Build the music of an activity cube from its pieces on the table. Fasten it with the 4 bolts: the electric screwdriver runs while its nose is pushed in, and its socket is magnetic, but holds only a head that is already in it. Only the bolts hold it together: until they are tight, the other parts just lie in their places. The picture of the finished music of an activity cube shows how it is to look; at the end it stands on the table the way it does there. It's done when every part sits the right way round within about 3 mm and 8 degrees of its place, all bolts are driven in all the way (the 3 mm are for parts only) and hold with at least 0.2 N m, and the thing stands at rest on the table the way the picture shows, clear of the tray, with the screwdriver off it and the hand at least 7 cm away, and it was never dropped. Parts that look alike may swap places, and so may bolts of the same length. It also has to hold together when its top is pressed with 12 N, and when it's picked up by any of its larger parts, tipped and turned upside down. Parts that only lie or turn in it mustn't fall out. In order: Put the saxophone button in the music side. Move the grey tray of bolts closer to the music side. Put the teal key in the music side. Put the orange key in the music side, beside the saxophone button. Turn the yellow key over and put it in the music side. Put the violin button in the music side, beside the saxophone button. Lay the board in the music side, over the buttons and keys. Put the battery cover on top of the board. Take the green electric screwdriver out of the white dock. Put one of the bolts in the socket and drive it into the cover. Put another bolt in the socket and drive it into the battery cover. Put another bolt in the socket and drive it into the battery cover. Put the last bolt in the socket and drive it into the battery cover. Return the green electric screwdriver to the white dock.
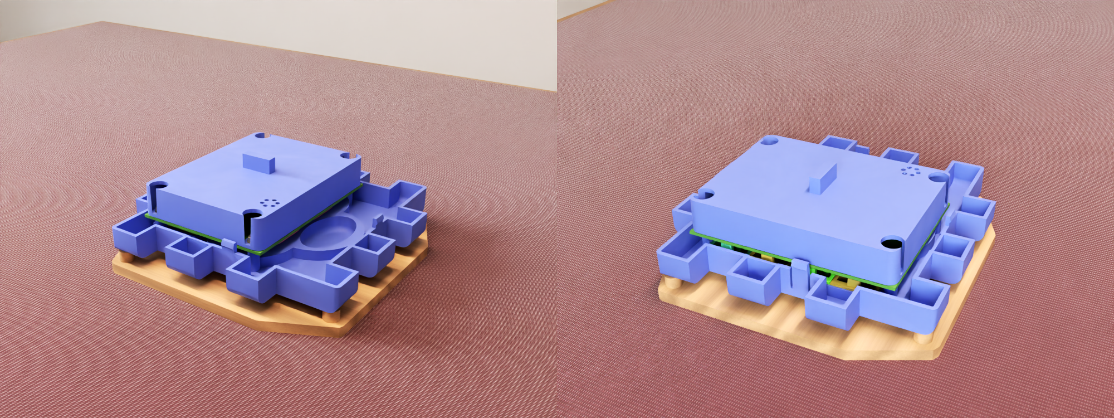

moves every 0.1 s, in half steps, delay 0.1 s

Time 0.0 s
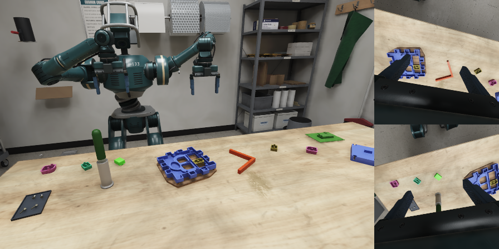C521 R421539454500600500598501521110e354517456 L523547476501600500598499522110e532484551

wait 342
L503500502
L510502510
L520506520500498500500
L528508529
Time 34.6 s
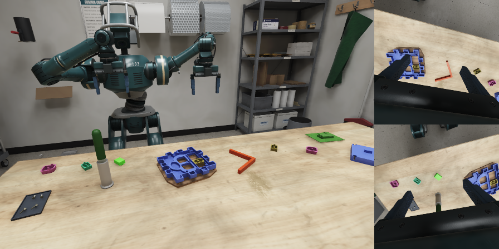C521 R421539454500600500598500521110e354517456 L525548478501600500598499522110e533485552

L535512537e512520537
L537518544502500501500
L535526550
L530536553503502502500e519548547
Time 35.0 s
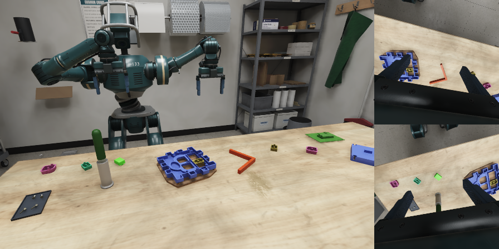C521 R421539454500600500598500521110e354517456 L532551486500600501597500523110e536490560

L523546553504506505500
L512552544504510508500
L498558536504514508500e515574529
L485560526502520507500e515578519
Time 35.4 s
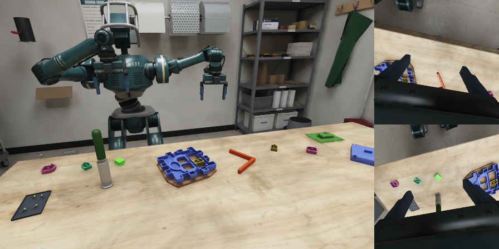C521 R421539454500600500598500521110e353517456 L536561496495600502598504518110e540502569

L471562515501526508500e515584507
L456560502501530508500e512586491
L446556489500534507500
L440548479499538504500e504584465
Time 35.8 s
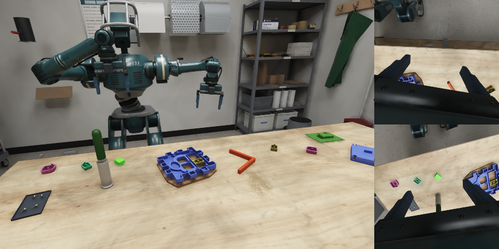C521 R421539455500600500598501521110e353516456 L530572498491600504600509501110e543519571

L436536471496540502500e502570454
L431528465496542499500e500560444
L432518463495542496500e496552439
L435508463494540495500e493536440
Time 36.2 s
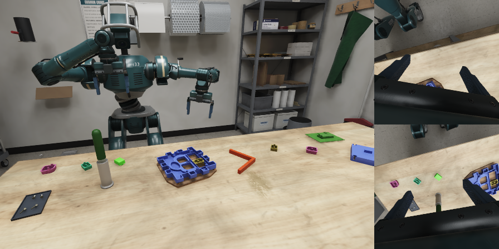C521 R421539454499600500598501521110e354517456 L515581492491599505594510469110e543535562

L442506468492538494500e493528444
L449502471493534492500e493520447
L458498476495528494500
L467496480495522494500e494506462
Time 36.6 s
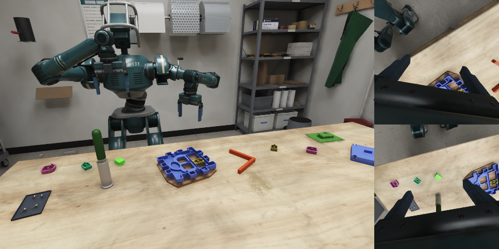C521 R421539454499600500598501521110e354517456 L503582485497600502583503445110e542542550

L475496486496516495500
L486496492498510496500
hold
L498500499
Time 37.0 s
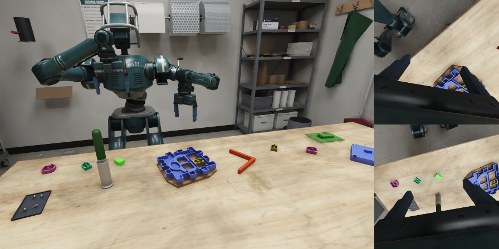C521 R421539454499600500598501521110e354517456 L499581483501600500577499436110e540543543

hold
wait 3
R494504498500504500500
R486508495500508500460e479494501
R474518488500514500460e460490502
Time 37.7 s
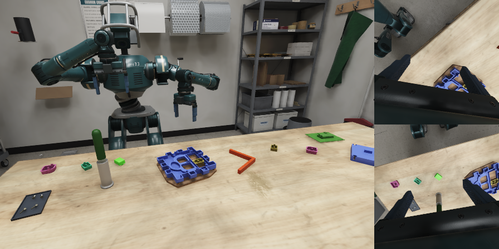C521 R421539454499600500598501520110e353517456 L498581483501600500577499436110e540543543

R461528482500522500460e445488506
R447542477500532500460e429484511
R436550471500540500462e419480516
R427554467500544500500
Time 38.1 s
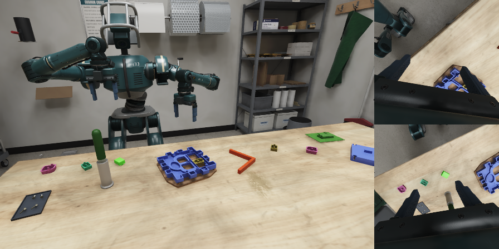C521 R411547450499600500600501501075e342515457 L498581483501600500577499436110e540543543

R421558465500546500500e421518520
R420560464500548500500
R420556464500548500500
R417558464500550500500
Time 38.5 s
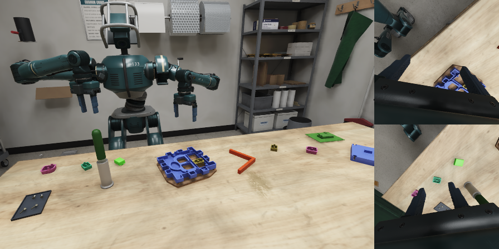C521 R395559443499600500594501467051e326517462 L498581483501600500577499436110e540543543

R415560463500550500500
R418560462500548500500
R420560464500548500500
R422560463500548500500
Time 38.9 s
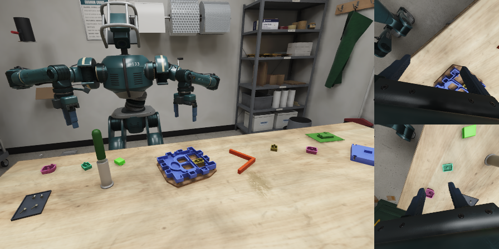C521 R379570436500600500579500439051e312523468 L498581483501600500577499436110e540543543

R421560462499548502500
R425560463499546502500
R428562465500544500500
R436564471500538500500
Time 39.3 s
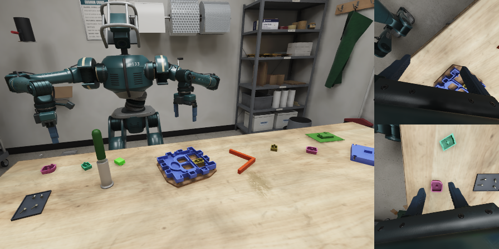C521 R363583428499600500554501416051e304528474 L498581483501600500577499436110e540543543

R445566476500532500500
R462560484499522502500
R476550489499514502500
R489536494
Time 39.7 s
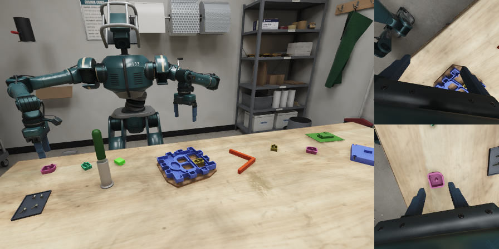C521 R351597423499600501531501405051e301532477 L498581483501600500577499436110e540543543

R497524498498502499500
R503512500
R502504501500500500500
R500500500
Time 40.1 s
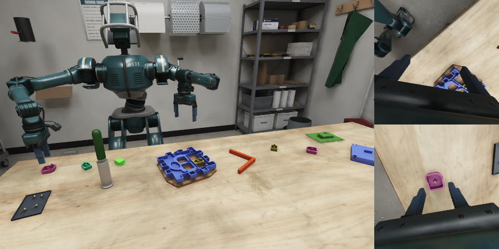C521 R350602422500600500529500404051e301534478 L498581483501600500577499436110e540543543

hold
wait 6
R502502501
R502508504
R504516505
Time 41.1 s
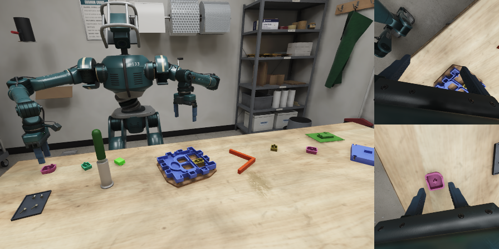C521 R350602422500600500529500404051e301534478 L498581483501600500577499436110e540543543

R501524506
R502530504
R500534503
R502532501
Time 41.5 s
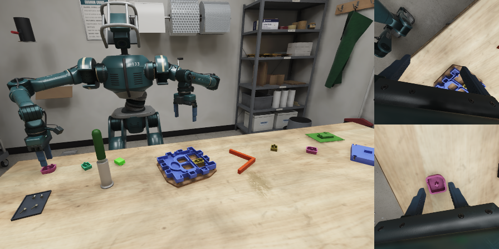C521 R351607423500600501529501404051e301536478 L498581483501600500577499436110e540543543

R500522500
R500514500
R500508500
R502506501
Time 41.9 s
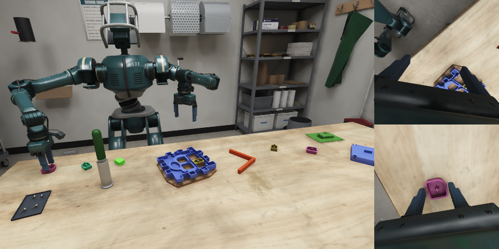C521 R351612424500600501529501404051e302538477 L498581483501600500577499436110e540543543

hold
hold
R500500500500498500460
R500500500500498500460
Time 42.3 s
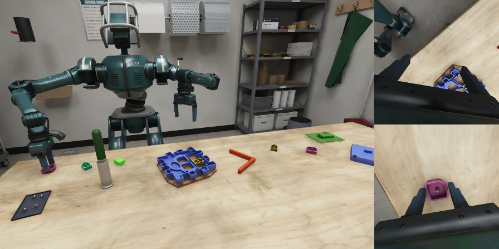C521 R351612424500600500529501404051e302538477 L498581483501600500577499436110e540543543

R500500500500500500460
R500500500500502500490
R500500500500500500490
R500500500500500500490
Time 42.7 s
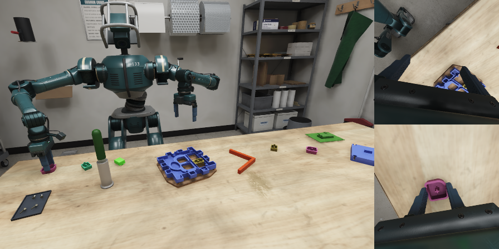C521 R351612424500600500530501405042e302538477 L498581483501600500577499436110e540543543

hold
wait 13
R498494499
R498486499
R500472500
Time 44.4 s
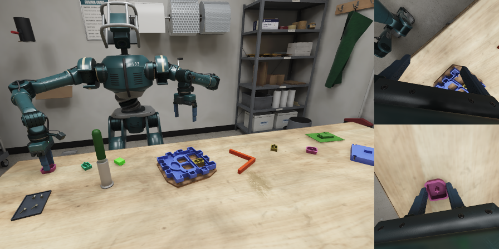C521 R351612424500600500530501405042e302538477 L498581483501600500577499436110e540543543

R499456502
R503440500500504500500
R508430496500510500500
R518422493500520500500
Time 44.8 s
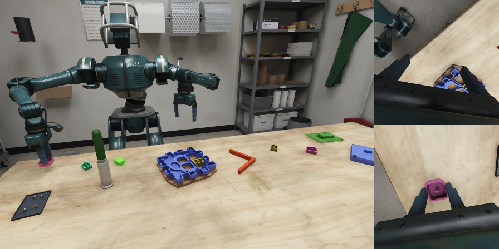C521 R351603424500600500529500404042e301535478 L498581483501600500577499436110e540543543

R527416491501532498500
R539418485500544500500
R550422481500556500500e536470467
R559428479500566500500
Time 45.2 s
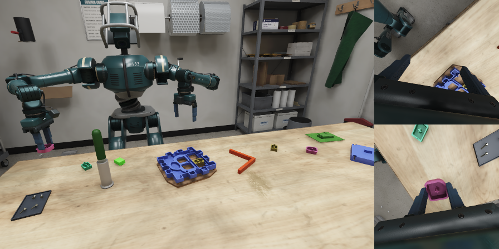C521 R358584421500600500502500400042e303530475 L498581483501600500577499436110e540543543

R563430477500572500500
R564430479500574500500
R567426476500574500500
R567426476500574500500
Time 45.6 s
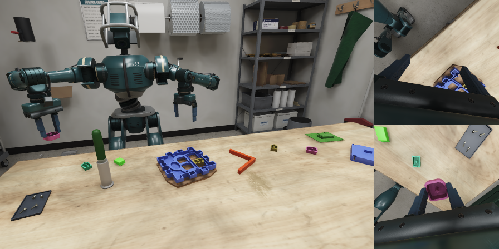C521 R371569417500600500451500413042e314525467 L498581483501600500577499436110e540543543

R564428476500576500500
R563426477500576500500
R563426477500576500500
R561432479500572500500
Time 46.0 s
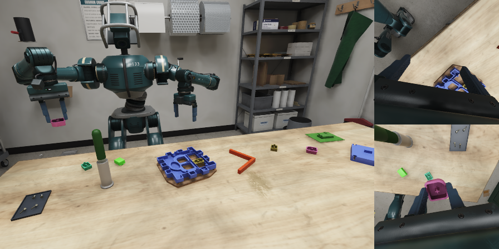C521 R384553412500600501413501451042e328517460 L498581483501600500577499436110e540543543

R559438479499566502500e573446493
R550446481499556502500
R539454485498546499500
R526470489498532499500
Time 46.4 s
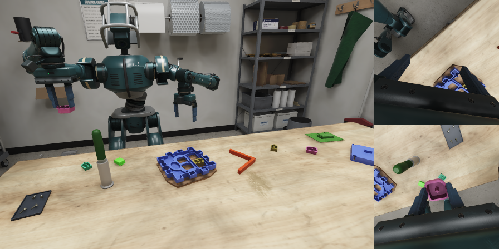C521 R395542408500600501400500491042e344507458 L498581483501600500577499436110e540543543

R516482492500520500500
R508492496500510500500
hold
hold
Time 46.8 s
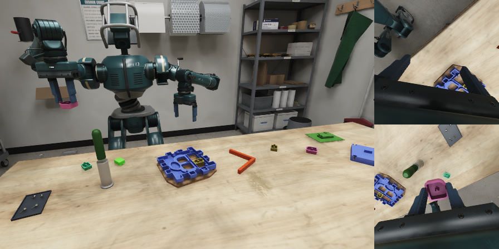C521 R399537406500600500400500508042e350505458 L498581483501600500577499436110e540543543

hold
hold
B501501504
B503505516
B507510534
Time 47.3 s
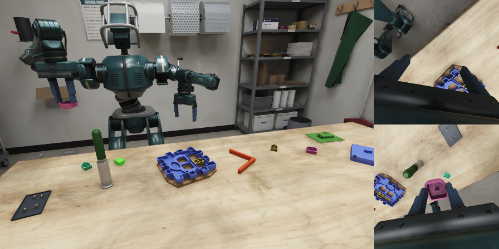C521 R399537406500600500400500508042e351505458 L498581483501600500577499436110e540543543

B510516551
B511519560
B511519560
B510516554
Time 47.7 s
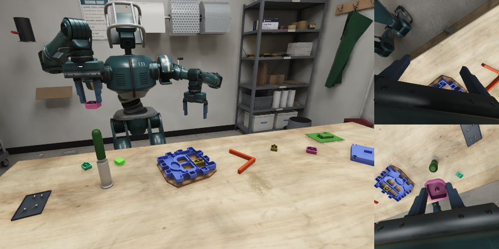C521 R427537404500600501400500495042e371505449 L515581493501600500585499447110e548543559

B508512541
B504507522
B502503511
B504504519
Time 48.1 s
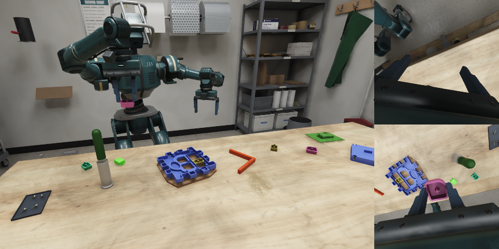C521 R452537406500600500402500482042e391505444 L528581505501600500591500458110e553543574

B509508537
B514513553
B516516561
B516516561
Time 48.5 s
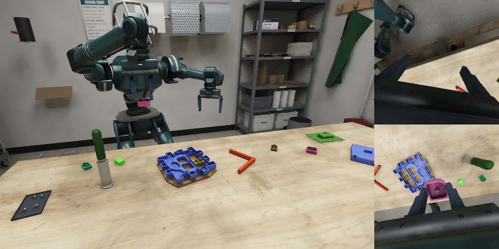C521 R470537408500600501404501473042e405505440 L536581514501600500594499467110e554543585

B514513553
B511510539
B505505520
hold
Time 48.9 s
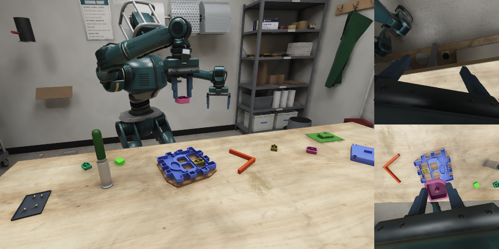C521 R500537415500600500409500458042e432505437 L549581530501600500598499482110e556543603

hold
hold
hold
hold
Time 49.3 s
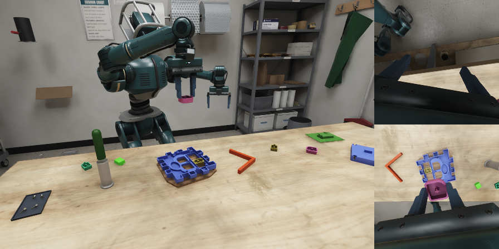C521 R501537415500600500409500458042e433505437 L549581531501600500599499483110e556543604

hold
hold
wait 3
R500502500
R500508500
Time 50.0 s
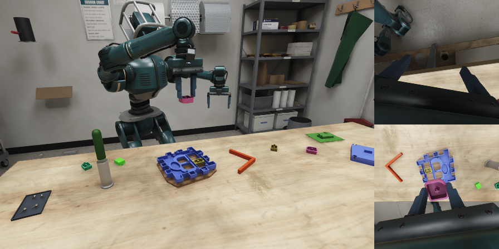C521 R501537415500600500409500458042e433505437 L550581531501600500599499483110e556543604

R497518500
R497532500
R497548500
R497568498
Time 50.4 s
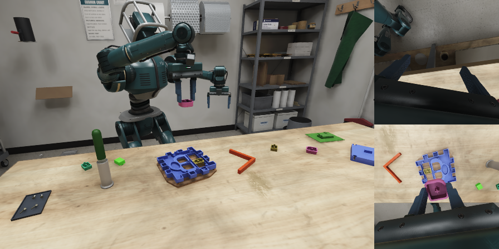C521 R501541416500600500409500458042e432507435 L550581531501600500599499483110e556543604

R495582496500502500500
R495590496
R497594498
R497596498
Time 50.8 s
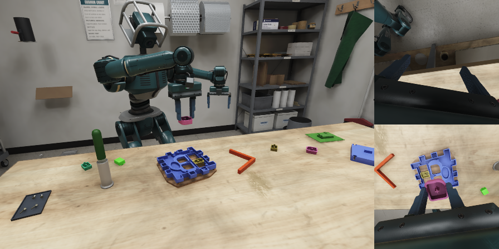C521 R500559415500600500409500458042e428515432 L550581531501600500599499483110e556543604

R497602498
R498600499
R499598502
R499592502
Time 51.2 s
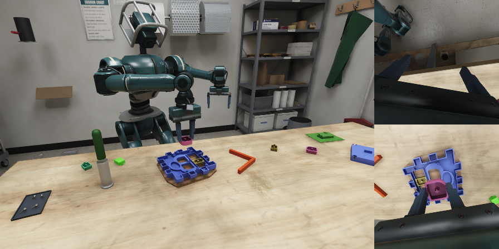C521 R500581415500600501409500458042e427525431 L550581531501600500599499483110e556543604

R497582500
R499564502
R499550502
R500534500
